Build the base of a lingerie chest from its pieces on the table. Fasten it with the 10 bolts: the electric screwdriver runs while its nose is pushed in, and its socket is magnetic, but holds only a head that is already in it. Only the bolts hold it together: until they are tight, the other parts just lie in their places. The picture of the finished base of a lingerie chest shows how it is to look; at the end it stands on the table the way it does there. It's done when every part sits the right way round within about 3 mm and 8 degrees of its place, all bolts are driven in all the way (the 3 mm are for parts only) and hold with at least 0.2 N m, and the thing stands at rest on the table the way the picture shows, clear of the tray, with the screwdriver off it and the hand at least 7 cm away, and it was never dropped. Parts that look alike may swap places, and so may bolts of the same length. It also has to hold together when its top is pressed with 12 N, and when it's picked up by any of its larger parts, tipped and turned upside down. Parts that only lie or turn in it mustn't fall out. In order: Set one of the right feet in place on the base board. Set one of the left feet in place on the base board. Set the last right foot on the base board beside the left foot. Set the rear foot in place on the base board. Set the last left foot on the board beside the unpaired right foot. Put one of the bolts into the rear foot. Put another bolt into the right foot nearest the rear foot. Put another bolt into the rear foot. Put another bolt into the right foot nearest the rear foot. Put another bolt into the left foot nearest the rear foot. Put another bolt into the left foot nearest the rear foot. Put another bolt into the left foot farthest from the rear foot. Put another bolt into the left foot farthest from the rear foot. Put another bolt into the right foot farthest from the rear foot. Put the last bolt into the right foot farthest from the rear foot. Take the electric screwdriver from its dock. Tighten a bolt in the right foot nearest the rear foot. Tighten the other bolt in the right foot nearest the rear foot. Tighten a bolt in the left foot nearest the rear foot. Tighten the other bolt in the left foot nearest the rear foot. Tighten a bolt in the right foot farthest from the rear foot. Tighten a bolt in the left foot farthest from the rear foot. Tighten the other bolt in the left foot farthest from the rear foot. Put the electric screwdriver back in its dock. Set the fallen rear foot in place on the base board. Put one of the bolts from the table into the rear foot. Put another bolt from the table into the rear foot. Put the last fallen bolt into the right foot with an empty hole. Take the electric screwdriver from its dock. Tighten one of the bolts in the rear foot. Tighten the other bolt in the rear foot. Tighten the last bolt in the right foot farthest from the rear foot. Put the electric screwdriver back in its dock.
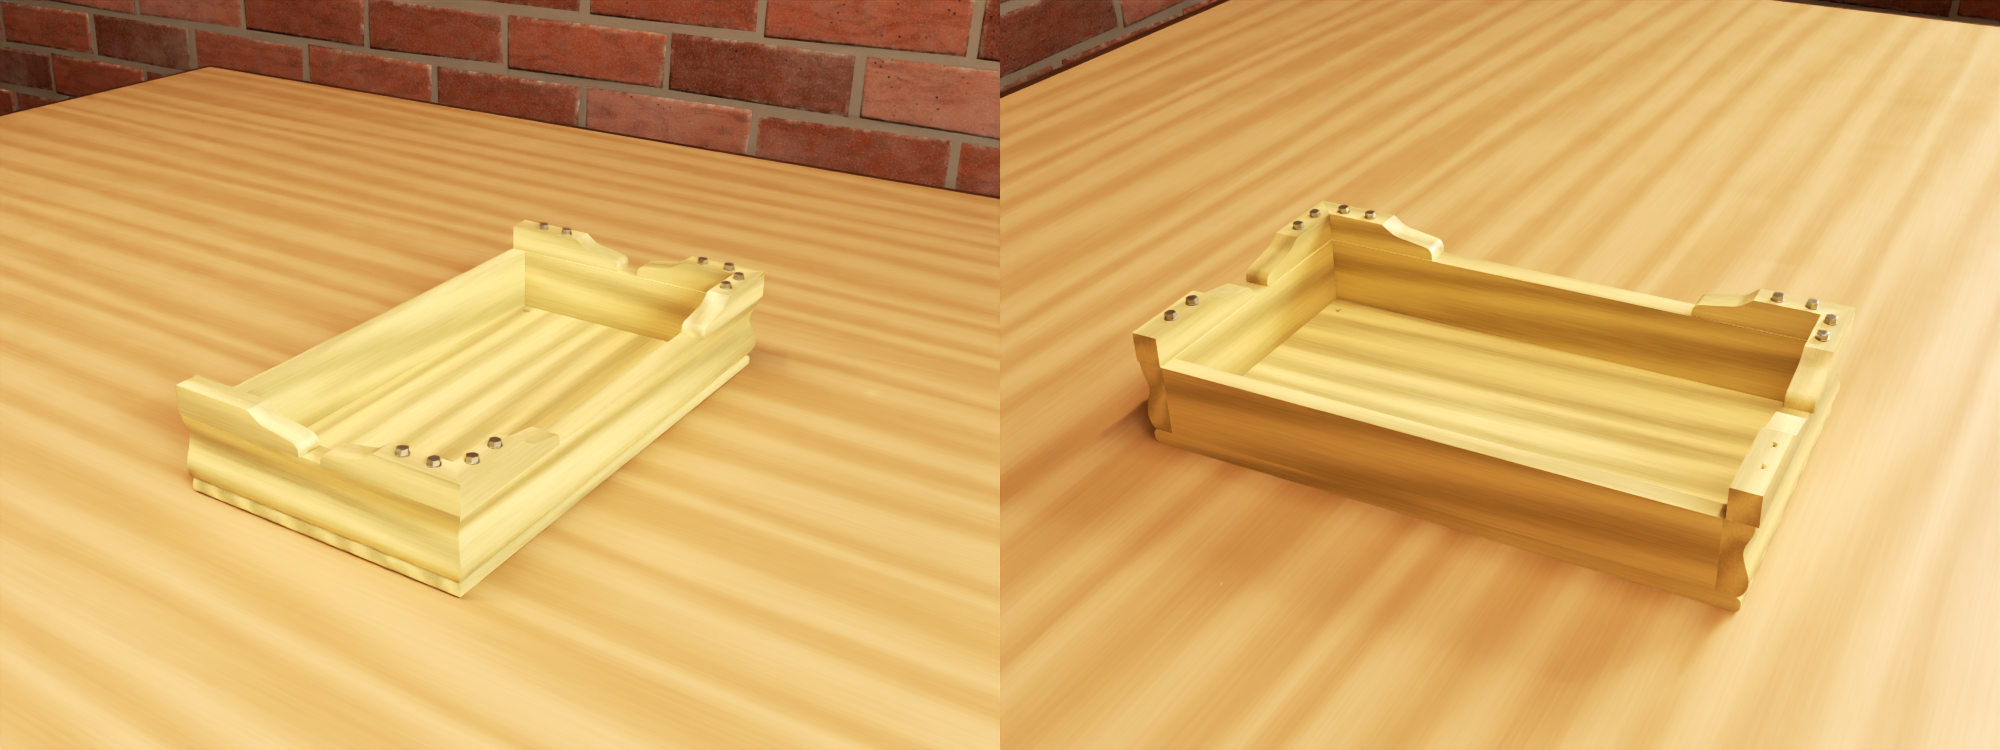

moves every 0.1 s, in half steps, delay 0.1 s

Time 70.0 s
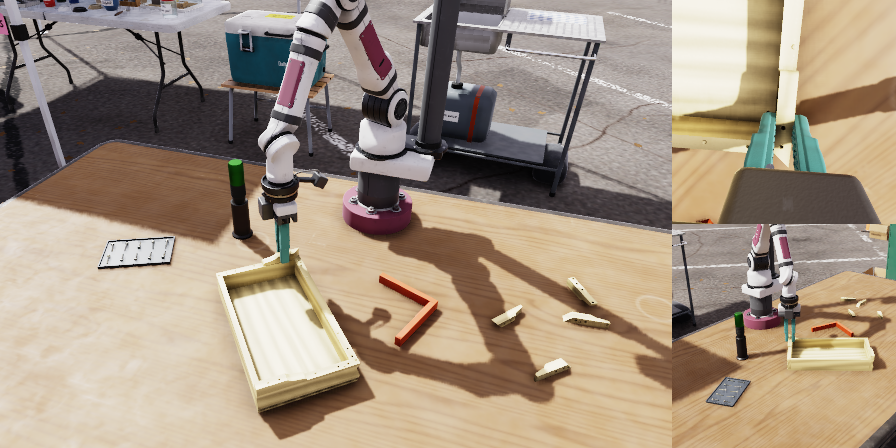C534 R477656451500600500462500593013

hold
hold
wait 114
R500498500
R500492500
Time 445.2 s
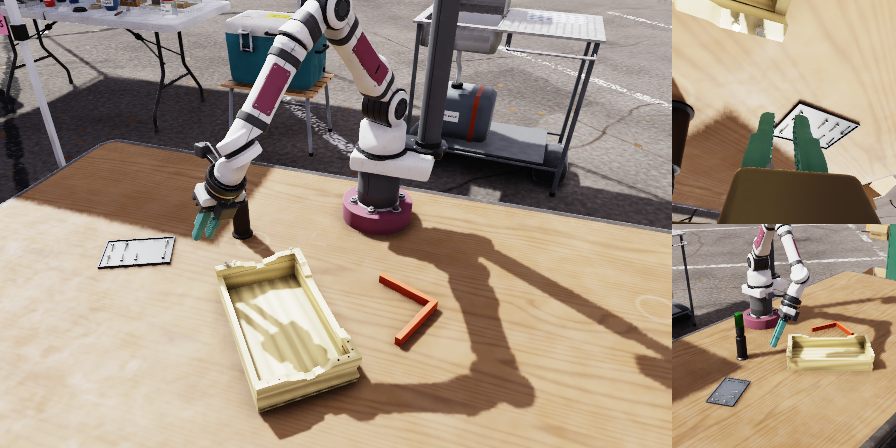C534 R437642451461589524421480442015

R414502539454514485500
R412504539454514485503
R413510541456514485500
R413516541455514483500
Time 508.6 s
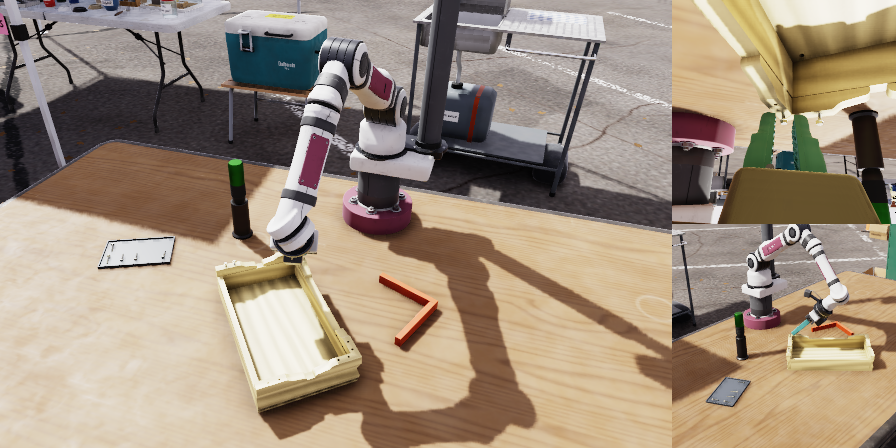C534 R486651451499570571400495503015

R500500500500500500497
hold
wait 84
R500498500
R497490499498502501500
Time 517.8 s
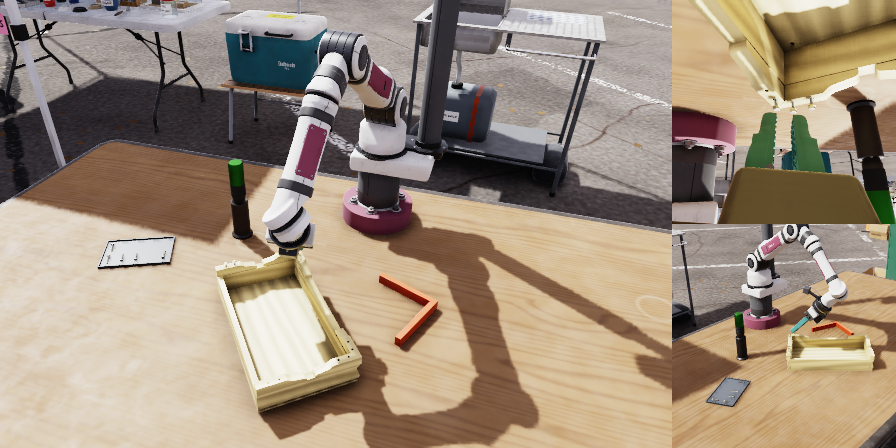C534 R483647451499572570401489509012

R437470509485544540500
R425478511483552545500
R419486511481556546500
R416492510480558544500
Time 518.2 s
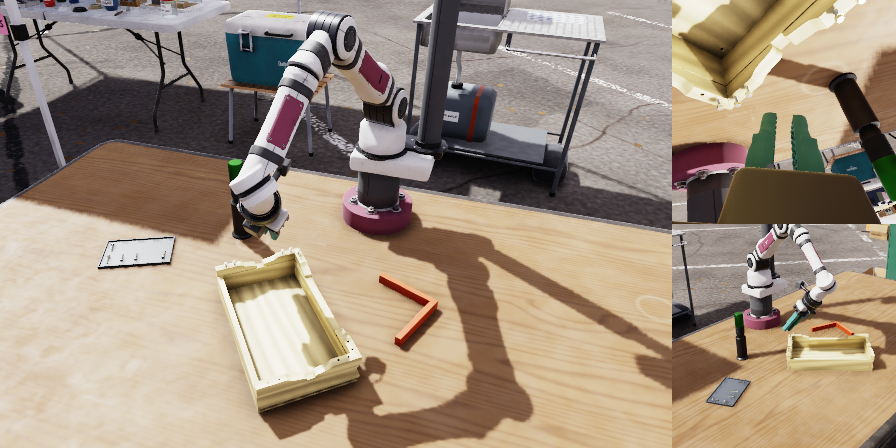C534 R470642453500579561416467543012

R414494511480560544500
R412498511481562541500
R412502511481564539500
R414506511482564537500
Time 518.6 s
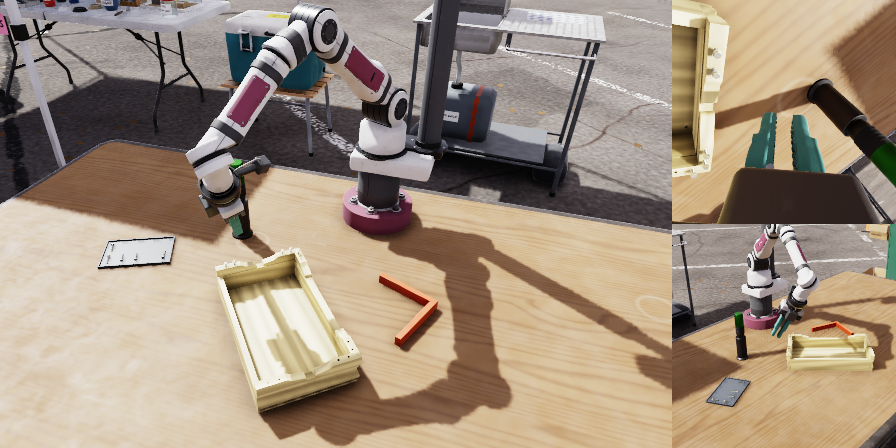C534 R452641455500587550454456577012

R414508509481566535500
R414510509480566533500
R414512509480566531500
R414516511481568529500
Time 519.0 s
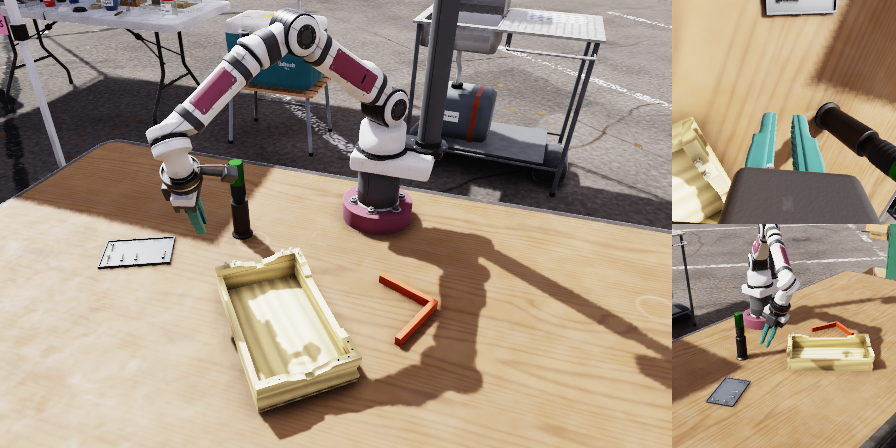C534 R434642458500593538506462592012

R414520509480570527500
R415524508479570525500
R417528508481570522500
R420534509480570520500
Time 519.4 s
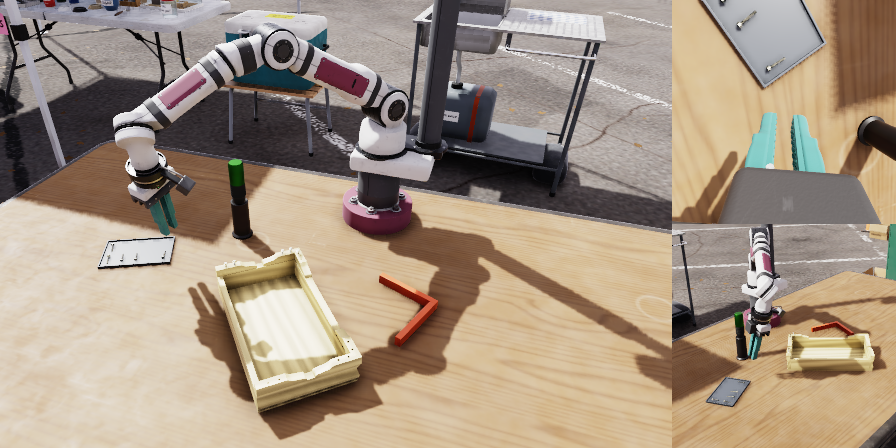C534 R417646460500597525556479581012

R422540508479570518500
R430546507480568516500
R440550505483564511500
R454548502486552507500
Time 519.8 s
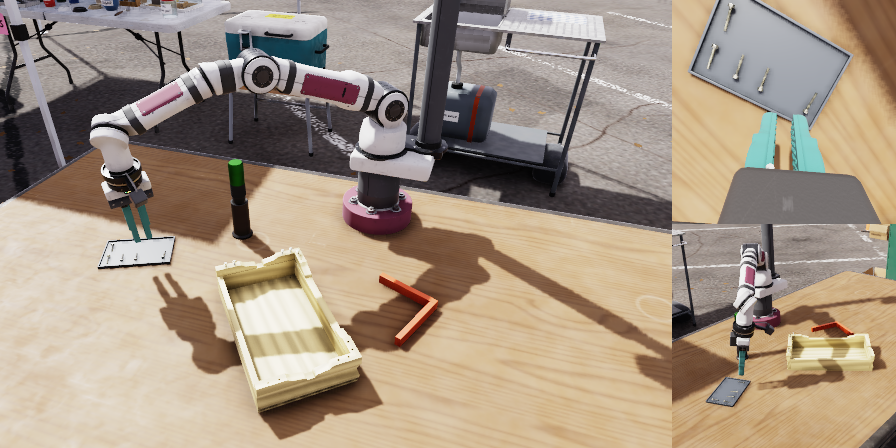C534 R403654462499599513589495545012

R468544501488538507500
R483534500493522505500
R491524499497510503500
hold
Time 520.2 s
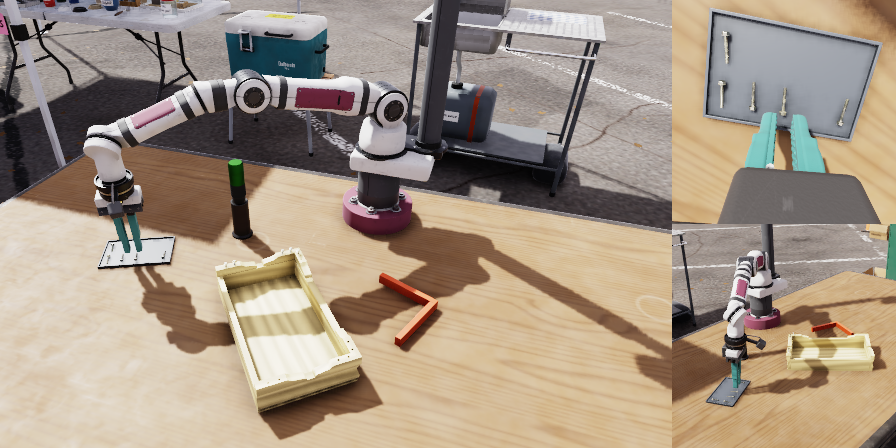C534 R397661463498600506597500522012

hold
hold
hold
hold
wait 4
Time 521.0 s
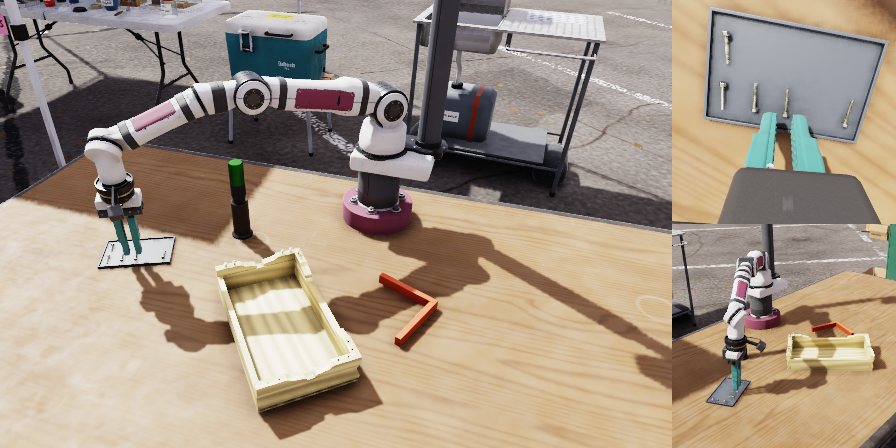C534 R397662463497600506597501522012

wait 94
R500504500
R500512500
R502518499
R502522499
R502522499
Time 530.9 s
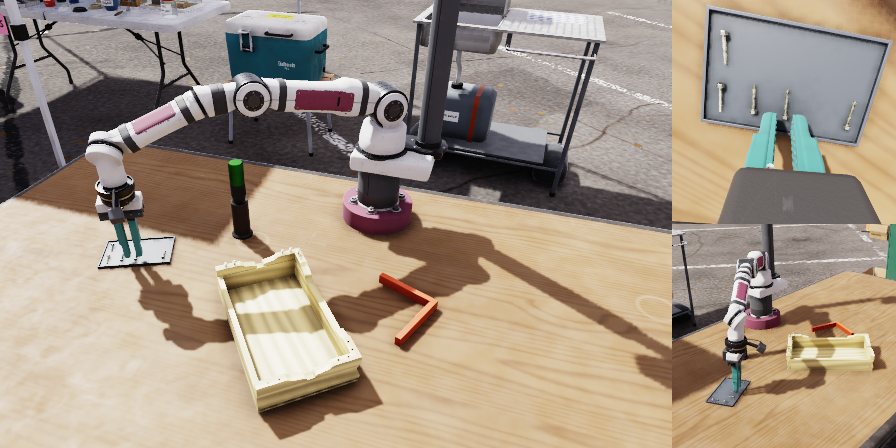C534 R397664463497600506598501522012

R500516500
R500508500
R500504500
hold
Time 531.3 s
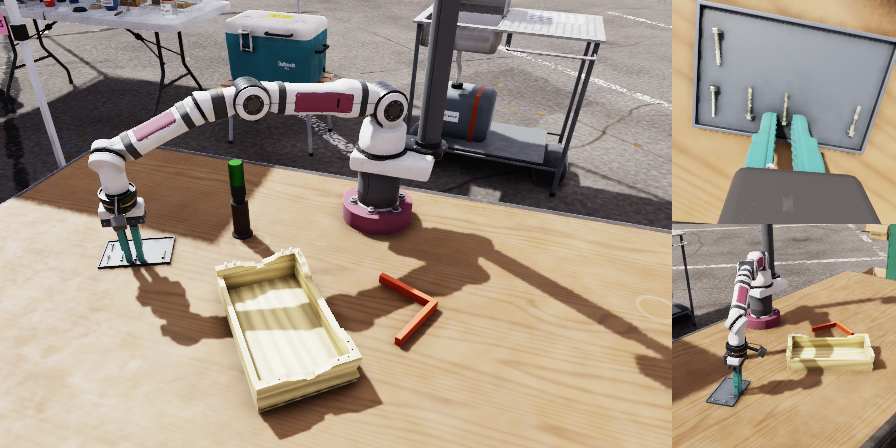C534 R397668462497600506597501522012

R500502500500502500495
hold
hold
R500502500500500500497
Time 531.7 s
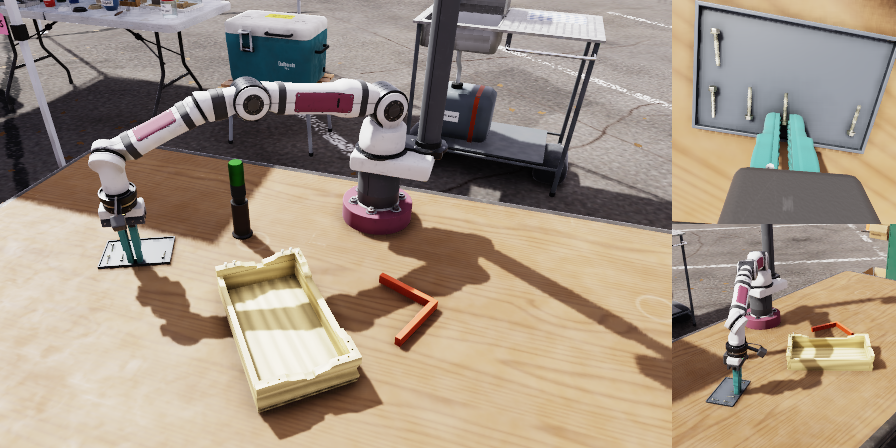C534 R397668462497600506598501521007

hold
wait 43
R500494500500498500500
R503486501502494499500
R507472502506482500500
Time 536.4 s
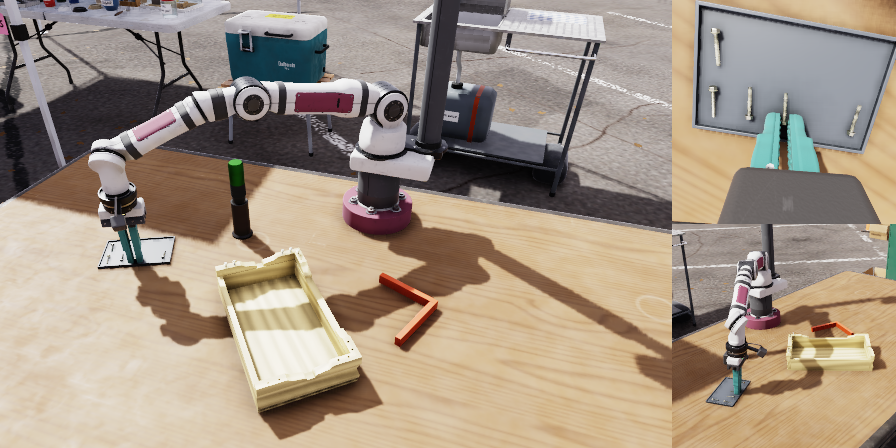C534 R397667463497600506598501522006

R515462501513470500500
R523454500520458497500
R534454500527446492500
R543456501532438488500
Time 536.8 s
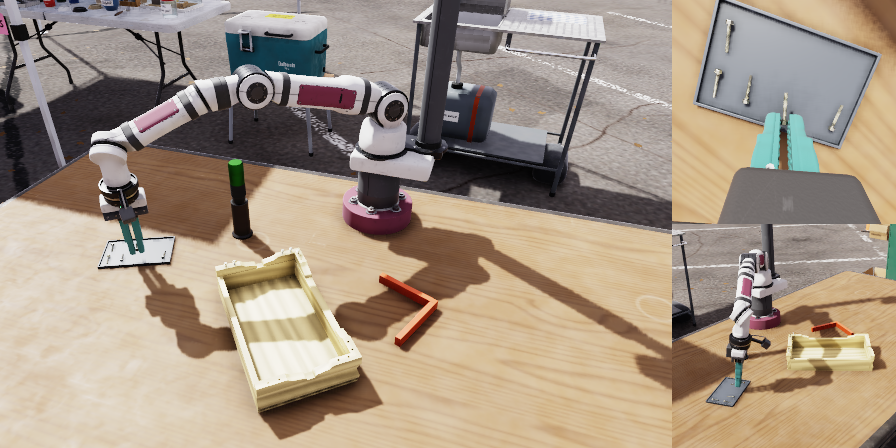C534 R400660463496599514591498540006

R550458503533434485500
R554464501534434483500
R558468500533436481500
R558472500535436480500
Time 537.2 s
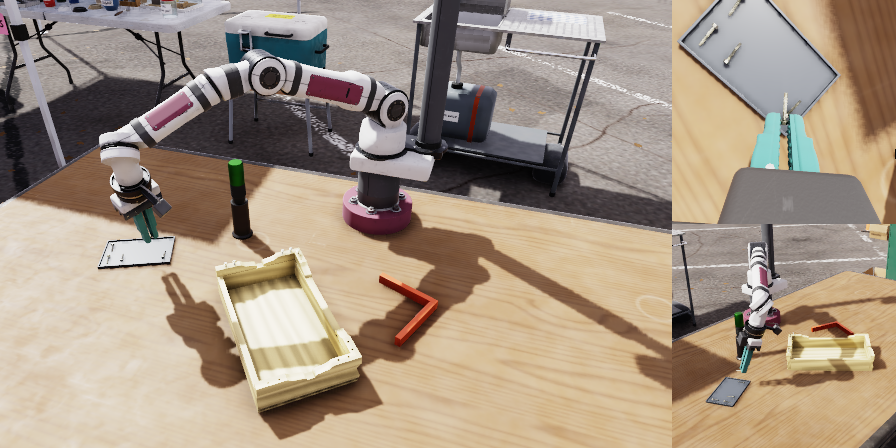C534 R409652462493594533564479574006

R559474499535436480500
R559476497535436480500
R561476496537436478500
R560480495538438477500
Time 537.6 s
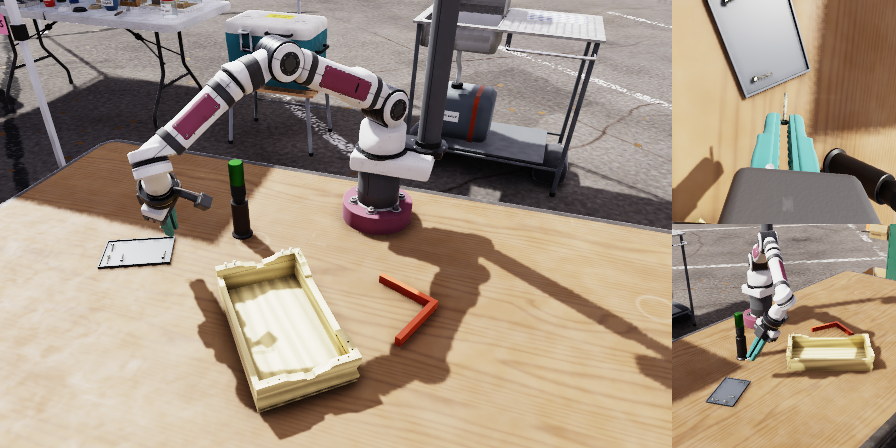C534 R421647462485585550522454586006

R560482495539440479500
R560484495539440479500
R560486495539440479500
R557488493541440478500
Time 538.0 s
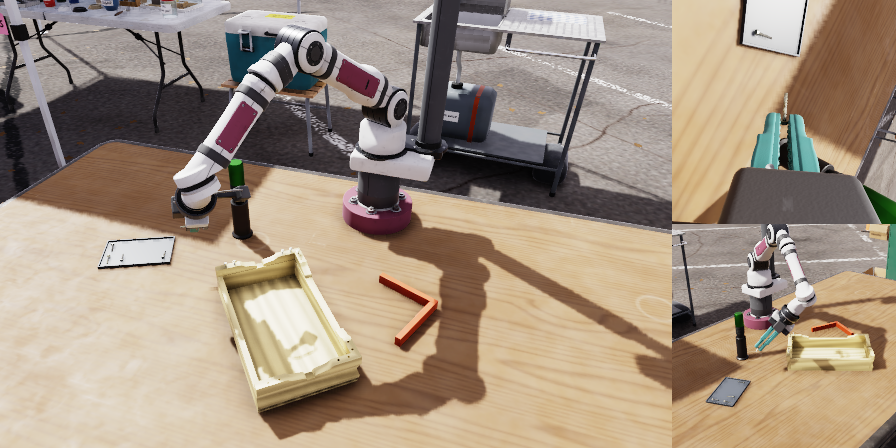C534 R433643460472573562478432570006

R559488491542442480500
R559488491544442481500
R556488490544442481500
R556492490545442483500
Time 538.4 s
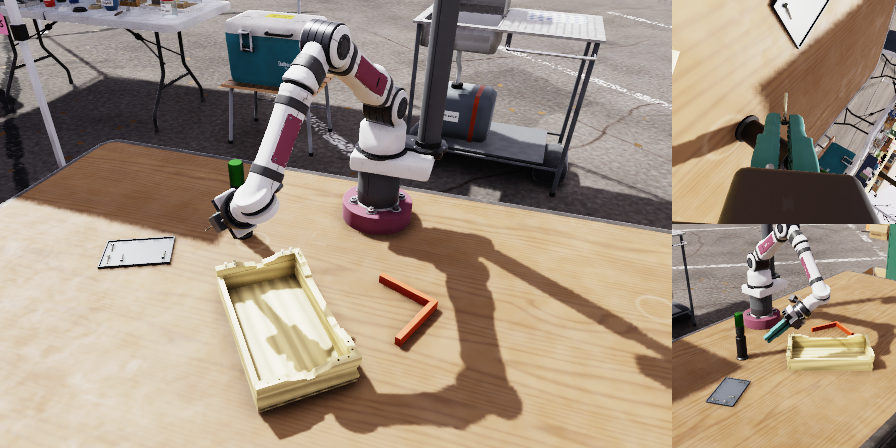C534 R445641459453560565446422532006

R558494489546444485500
R557496487546444487500
R557496487548446486500
R556496485549446488500
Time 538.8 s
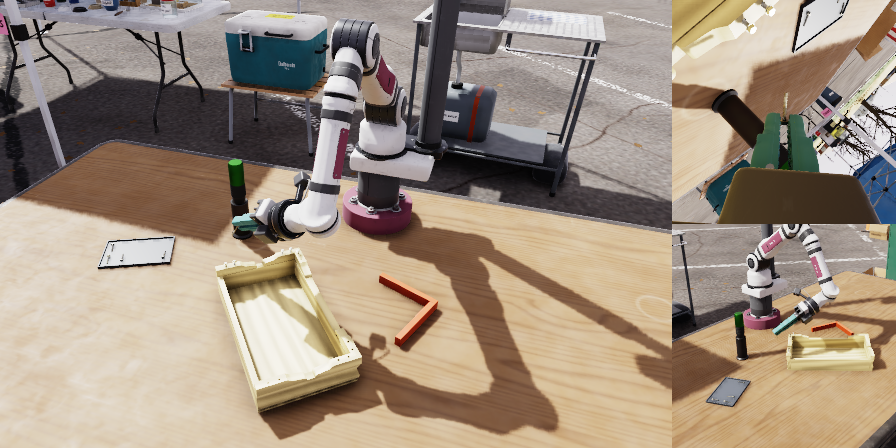C534 R457639456433545558434427482006

R556498485550446492500
R556502485549448494500
R558504485552448496500
R558508483552448497500
